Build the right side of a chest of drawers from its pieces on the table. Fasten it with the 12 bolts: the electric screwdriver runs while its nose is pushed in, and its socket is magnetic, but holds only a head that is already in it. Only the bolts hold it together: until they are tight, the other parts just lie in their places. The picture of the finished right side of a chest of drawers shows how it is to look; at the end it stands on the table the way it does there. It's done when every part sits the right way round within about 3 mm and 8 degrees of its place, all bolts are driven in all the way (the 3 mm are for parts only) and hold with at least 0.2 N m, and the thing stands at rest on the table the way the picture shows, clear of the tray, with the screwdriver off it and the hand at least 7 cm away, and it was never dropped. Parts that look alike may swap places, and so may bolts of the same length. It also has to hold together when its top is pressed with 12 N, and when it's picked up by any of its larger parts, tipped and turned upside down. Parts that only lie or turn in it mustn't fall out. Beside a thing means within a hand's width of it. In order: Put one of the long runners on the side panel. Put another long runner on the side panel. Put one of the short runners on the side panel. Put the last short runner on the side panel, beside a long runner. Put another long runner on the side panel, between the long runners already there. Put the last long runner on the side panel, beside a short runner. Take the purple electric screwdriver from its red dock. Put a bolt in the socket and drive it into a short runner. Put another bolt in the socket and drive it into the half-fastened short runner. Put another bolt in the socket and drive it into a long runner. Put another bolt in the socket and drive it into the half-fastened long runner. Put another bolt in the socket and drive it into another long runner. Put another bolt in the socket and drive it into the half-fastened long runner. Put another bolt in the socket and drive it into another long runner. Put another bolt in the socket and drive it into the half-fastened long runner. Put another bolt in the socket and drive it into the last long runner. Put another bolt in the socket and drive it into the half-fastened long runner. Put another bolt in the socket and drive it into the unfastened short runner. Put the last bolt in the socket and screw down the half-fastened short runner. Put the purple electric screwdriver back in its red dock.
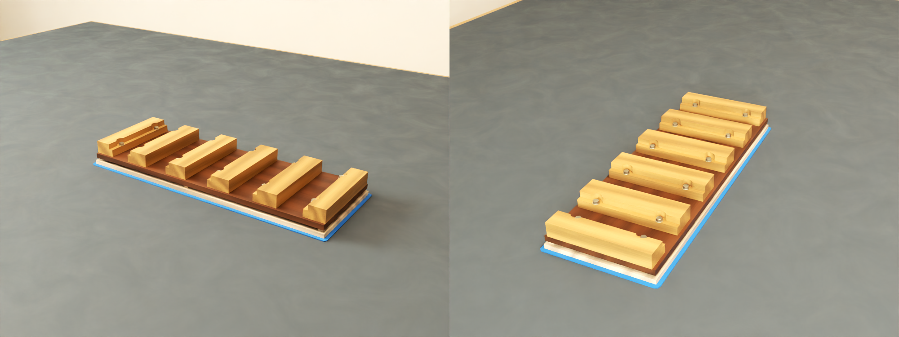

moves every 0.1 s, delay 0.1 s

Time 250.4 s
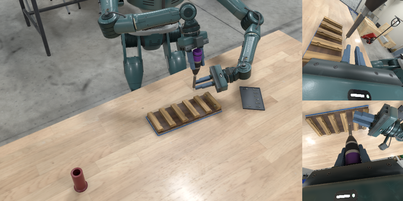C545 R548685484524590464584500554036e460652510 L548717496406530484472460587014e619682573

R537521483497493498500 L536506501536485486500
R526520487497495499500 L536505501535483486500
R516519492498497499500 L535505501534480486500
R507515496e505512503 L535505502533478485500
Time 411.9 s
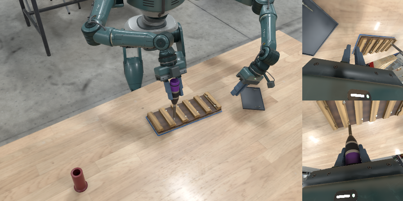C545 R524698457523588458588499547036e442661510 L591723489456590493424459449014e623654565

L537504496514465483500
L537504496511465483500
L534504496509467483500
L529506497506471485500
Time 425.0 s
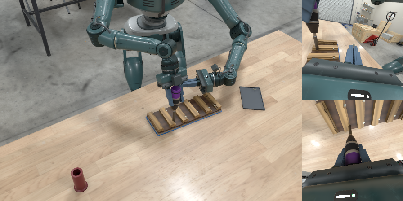C545 R525705455519591464588500547036e447662510 L531716496402508484484501599002e609697573

R499492500
R499488500
R500483500
R501481500
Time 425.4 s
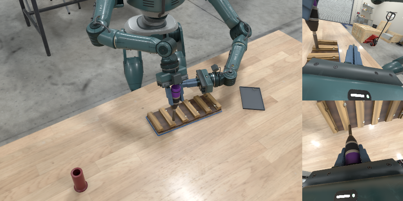C545 R525703455519591464588500547036e447661510 L531716496402508484484501599002e609697573

R502475502
R501472507
R503471516
R505473525
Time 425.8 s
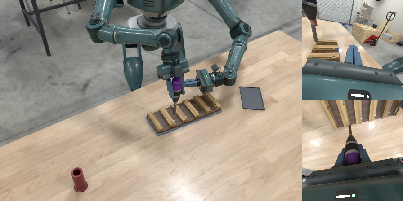C545 R525693456519591464588500547036e448656509 L531716496402508484484501599002e609697573

R508474536
R509476545
R509478549
R509479549501501500500e506494500
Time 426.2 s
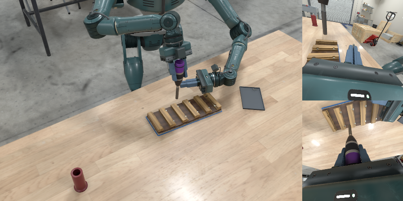C545 R528683470519591464588500547036e446651509 L531716496402508484484501599002e609697573

R509483544 Le501498499
R508490536
R505497524
R504499514
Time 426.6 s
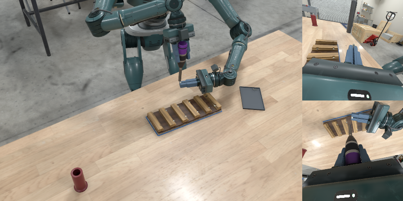C545 R531676488519591464589500546036e449650509 L531716496402508484484500599002e609696573

R502502507
R501503502
hold
hold
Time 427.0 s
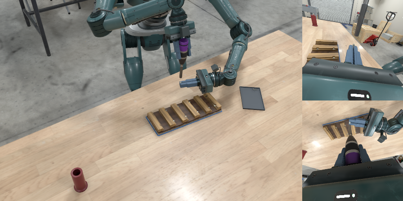C545 R532677492519592465589500546036e450650509 L531716496402508484484501599002e609696573

hold
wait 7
R500502501
R500510501
R500515501
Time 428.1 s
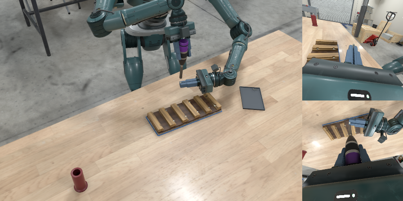C545 R532678492519592465589499546036e450650509 L531716496402508484484501599002e609696573

R500513501
R501508501
R501504500
R500503500
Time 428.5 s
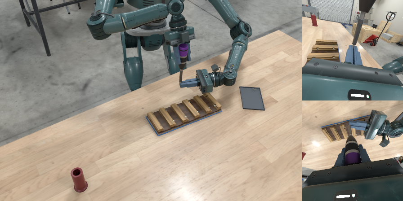C545 R533683492519592465589500546036e449653509 L531716496402508484484501599002e609696573

R500504501
R499504501 L499498500
R500505500
R500506500
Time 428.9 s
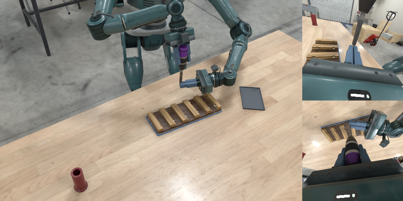C545 R532683492519591464589499547036e449654509 L531716496402508484484500599002e609696573

hold
L500497500
R500504500
hold
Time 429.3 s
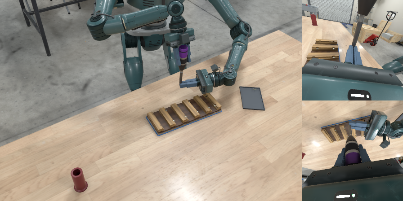C545 R533684492519591464588499547036e449654509 L531716496402508484484501599002e609696573

L500498500500500501496
R500502500
R499500500
R499498500 L499498500500500500509
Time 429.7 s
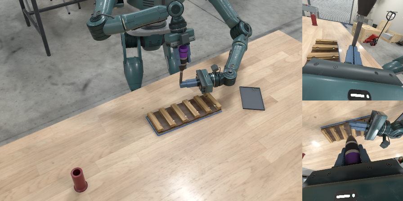C545 R533684492519591465588499547036e449654509 L531716496402508484484500599002e609696573

R499498500
hold
hold
hold
hold
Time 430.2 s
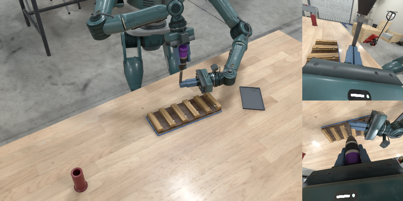C545 R532684492519592465589499547036e449654509 L531716496402508484484500599002e609696573

hold
L501500500500500501500
hold
hold
hold
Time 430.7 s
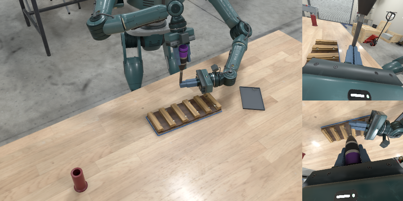C545 R532684492520591465589499547036e449654509 L531716496402508484484500599002e609696573

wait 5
L500500500500500500514
L500500500500500500510
R500499500
hold
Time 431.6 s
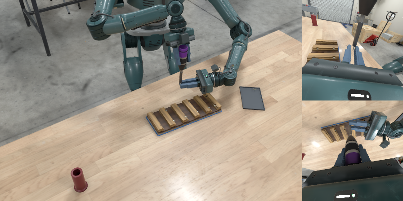C545 R532684492519592465589499546036e449654509 L531716496402508484484500599014e609696573

hold
R500496500 L503500501
R499493500 L507500502500500499500
R495491497 L515501503500500496500
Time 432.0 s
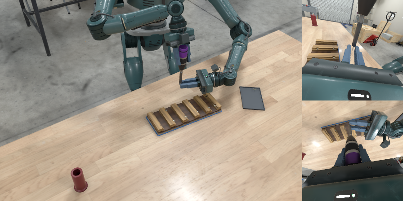C545 R532684492519592465589500546036e449654509 L531716496402508484484500599012e609696573

R490491492499501500500 L524501504500500493505
R483495484498501500500 L535503507500501487500
R476501478498501499500 L545505510500501482497
R469510471498502498500 L551507511500501477500
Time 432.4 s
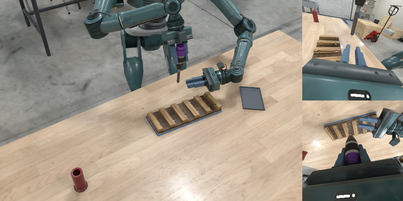C545 R528681488519591463589500546036e446652509 L541716498403518484484502599017e615691576

R464516467497502498500 L553509511501501473500
R462519466497502499500 L555509511501502471500
R464519467497502499500 L557508511501502471500
R470520473497502499500 L558508512501503471500
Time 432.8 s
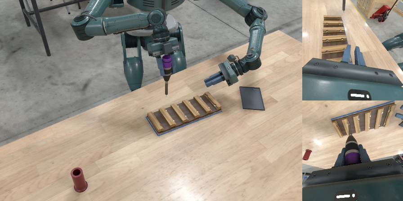C545 R514687475520589460590500544036e431656512 L563720502416552486487507599014e626678581

R477520479 L558507512502503471500
R485519487 L559506512502503471500e510475507
R492515492499501500500 L560506511502503472500
R496510497 L560507511502504472500
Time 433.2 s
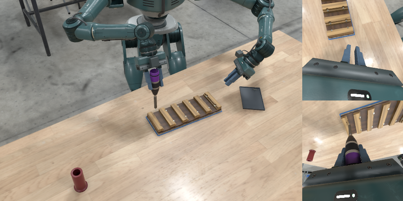C545 R504695466520588457591500542036e423660515 L587722507444582490494508599014e632667585

R499505499 L559507511503504472500
L555506510503503473500
L551507510503503476500
R500499501 L539510509502503482500
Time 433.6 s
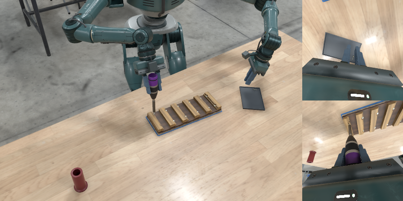C545 R503699465520588456591500541036e422661516 L612725512479598495502505600014e634662587

L527511506502502487500
L514510504501501492500
L506508502
L501505501
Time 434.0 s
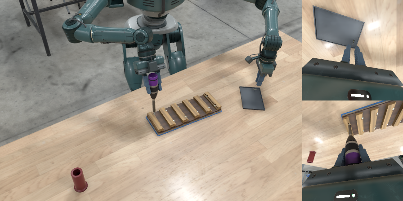C545 R503699465520588456591500541036e422661516 L625728514500600498505502600014e634661588

L500502500
hold
hold
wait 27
L500500500500500500497
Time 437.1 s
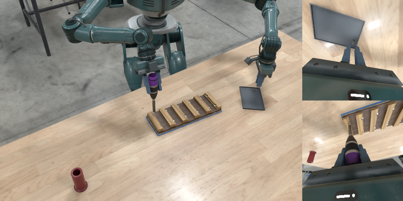C545 R503699465520588456591500541036e422661516 L625730515500600498505502600014e634662588

R500501501 L500507500506501500509
R499503502 L500517499514503499497
R499505501 L500520499514503499497
R499504500 L500515500508502499497
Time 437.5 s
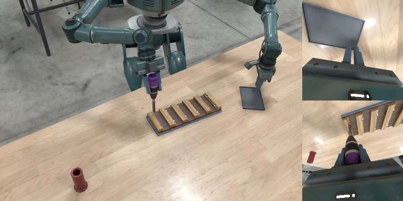C545 R503700465520588456591500541036e422662516 L625734514501599510508490599008e632663582

R499502501 L501508501
R499500502 L500505500
L500503499499500500506
R499500502 L500502498
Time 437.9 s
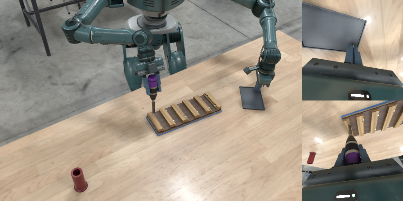C545 R503701466520588456591500541036e421662516 L625738514501599514509486599005e629665578

R499500501501500500500 L500501497
L499500497499500500500
R501501498502500501500 L499500497495500500500
R503501496504500502500 L500501499491499501500
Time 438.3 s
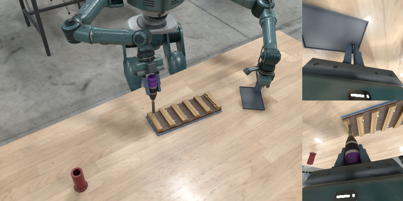C545 R503701466520588457591500541036e421662516 L625738513501599512509488599008e629666578

R504500495505500503500 L501502500490499501500
R503499495505500503500 L501503501491500501500
R502499497 L500503500494500501500
hold
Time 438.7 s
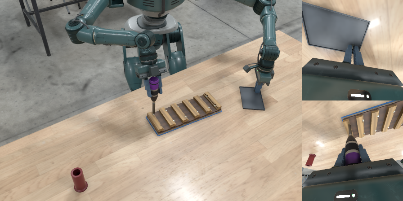C545 R504702464517591463591500541036e425662514 L625739513500600499508501600008e632665584

R500499500
R500499500501500500500
hold
hold
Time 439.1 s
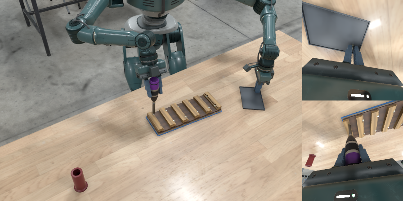C545 R504702463517592464591500541036e426661514 L625739513500600498508502600008e633665585

hold
hold
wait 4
L500501500500501500497
R500500500
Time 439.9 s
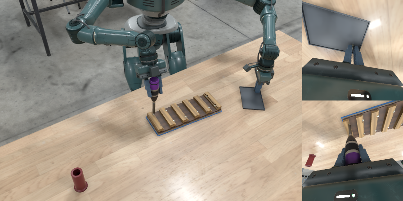C545 R504702463517592463591500541036e426661514 L625739513500600498508502600008e633665585

R500502500
R499504500
R499504500
R500504500
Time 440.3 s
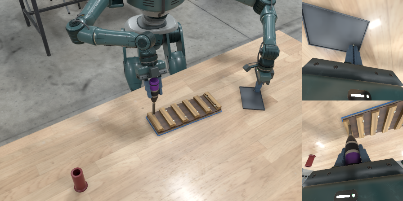C545 R504703463517592463591500541036e426662514 L625739513500600498509502600002e633665585

R500503500 L500501500500500500496
R500504500
R500505500
R500507500 L500501500500500500509
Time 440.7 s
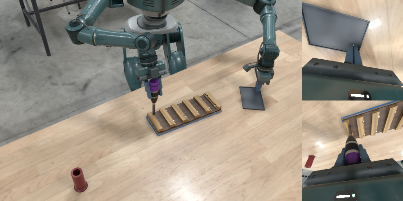C545 R504704463517591463591500541036e426662514 L625739513500600498509502600002e633665585

R500507500
R500507500
hold
hold
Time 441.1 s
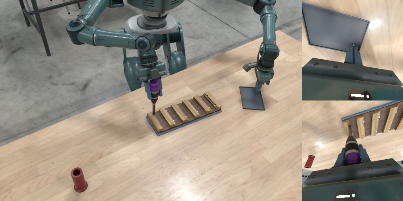C545 R504704463517591463591500541036e426663514 L625739513500600498509502600002e633665585

R500506500
L500499500
L500495500
R499506500 L499489499
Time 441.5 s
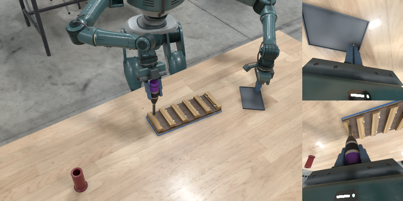C545 R504705463517591463591500541036e426663514 L625739513500600498509502600002e633665585

L497483498500499501500e503490501
L489481497499499505500
R500506500 L479480495499499509500
L467484493499498515500
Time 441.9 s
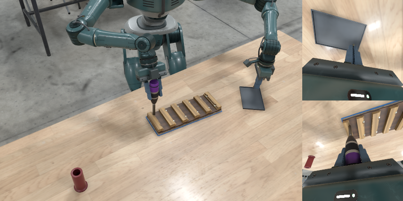C545 R504705463517591463591500541036e426663514 L622732513495600497508503600002e634662586

L455489491498497520500
R499506500 L445493491498496524500
L440493489497496526500
R500506500 L439493488497496527500
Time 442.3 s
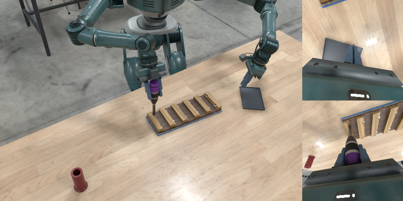C545 R504705463517591463591500541036e426663514 L602727509467594494502507600002e633664585

R500506499 L441493489498497527500
L442493489499497527500
R500506500 L442492489499497527500
L441491488499497527500
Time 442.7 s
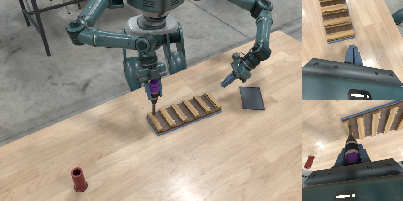C545 R504705463517592463591500541036e426663514 L577724505434575489494509599002e630671582

L442489487499497527500
L442489488500497527500e481526489
L443491490500498527500
L444492491500498526500
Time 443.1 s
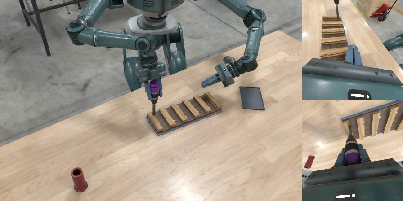C545 R504705463517591463591500541036e426663514 L553720500411544486487506599002e624681578

L449492491500498524500
L458491491500499520500
R500506500 L470493494500500515500
L482496496500500509500
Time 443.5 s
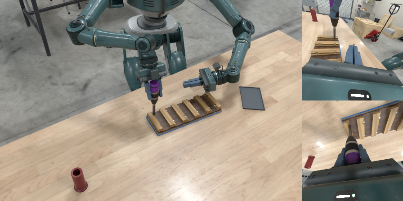C545 R504705463517591463591500541036e426663514 L533716496402514484484501599002e612694574

L492499498500500504500
hold
hold
hold
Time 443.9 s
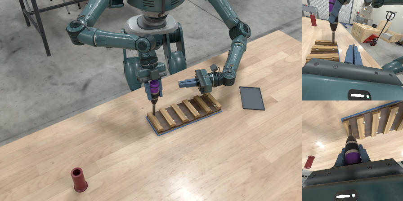C545 R504705463517591463591500541036e426663514 L530716495402508484484501599002e608697573

hold
hold
R500506500
hold
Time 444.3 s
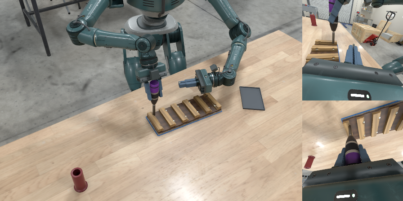C545 R504705463517591463591500541036e426663514 L530716496402508484484501599002e608697573

hold
hold
hold
hold
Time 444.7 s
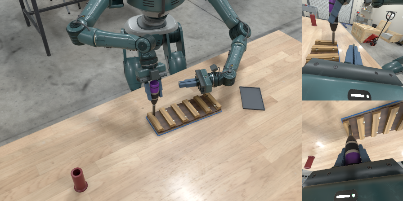C545 R504706463517591463591500541036e426663514 L530716496402508484484501599002e608697573

R499506500
hold
hold
hold
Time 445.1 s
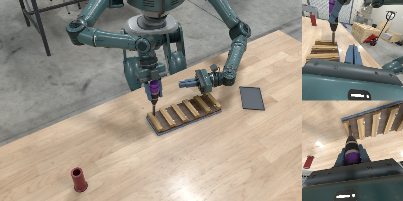C545 R504706463517591463591500542036e426664514 L530716495402508484484501599002e608697573

hold
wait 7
R500504500
R500501500
R500499501
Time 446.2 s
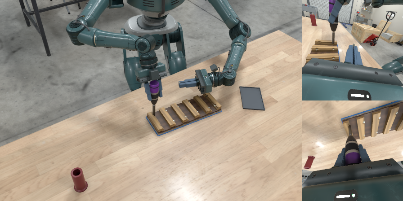C545 R504706463517591463591500541036e426664514 L530716495402508484484501599002e608697573

R500497501
R500496501
R500495500
R500492500
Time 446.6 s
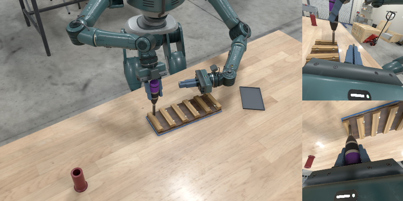C545 R504705463517591463591500541036e426663514 L530716495402508484484500599002e608697573

R500489500
R500486501
R500483500
R501477501
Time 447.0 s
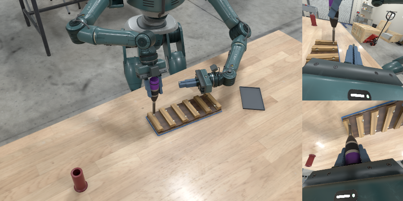C545 R504700463517592464591500541036e426661514 L530716495402508484484500599002e608697573

R504473505
R510472511500499500500
R518473518
R526476525500498500500
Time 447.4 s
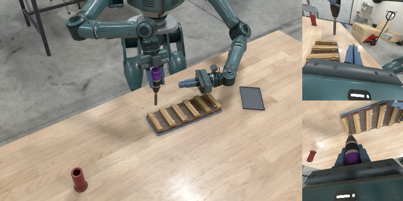C545 R507690466517592464591500542036e428657513 L530716495402508484484500599002e608697573

R531477531
R534477534500498500500
R535477536
R533480534500498500500
